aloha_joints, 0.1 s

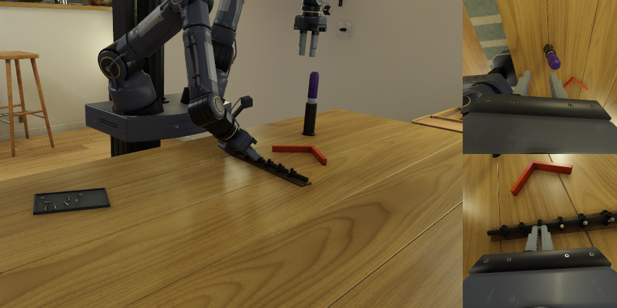R joints -19 62 -43 92 77 71 43, 516 -85 32, 6 77 -64, 98 -17 -11, 6. L joints -33 1 -41 98 -20 80 -105, 372 338 283, -1 -1 -100, 98 -18 -1, 38. Torso joints 455. Base. Camera 1264 -976 397, -65 70 -30, 72 69 5
[-0.580, 0.018, -0.718, 1.704, -0.342, 1.389, -1.833, 0.35, -0.324, 1.076, -0.748, 1.613, 1.347, 1.231, 0.746, 0.05, 0.455, 0.000, 0.000, 0.000]

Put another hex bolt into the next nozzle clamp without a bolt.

[-0.580, 0.019, -0.718, 1.704, -0.342, 1.389, -1.833, 0.35, -0.322, 1.077, -0.747, 1.612, 1.347, 1.231, 0.744, 0.00, 0.455, 0.000, 0.000, 0.000]
